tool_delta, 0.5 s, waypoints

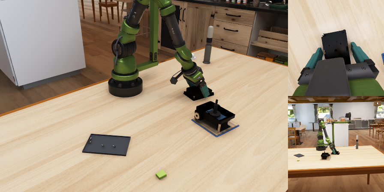R 262 528 1031, 44 87 23, 46 0 -89, 94. Camera 553, 0 48 88, 100 0 0

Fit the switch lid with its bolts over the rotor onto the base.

R500500500500500501472
